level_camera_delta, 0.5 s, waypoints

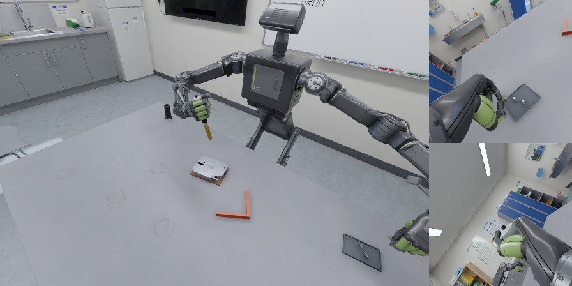R 6 317 645, 89 -42 -15, -25 -19 -95, 0, tips 36 62 104, 20 35 74, 6 34 73, -9 30 68, -20 29 64. L 570 613 281, -15 98 12, 72 2 69, 0, tips 17 -38 105, 19 -52 108, 7 -45 63, -10 -43 56, -22 -42 51. Base. Camera 714, 1 63 78, 100 -2 0

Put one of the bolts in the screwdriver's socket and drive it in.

R498500502500500500500t497512492i500507478m499506477r500512478l499510480 L420450550523502518501t503491495i503511493m500500500r500500500l500500500 B500500500
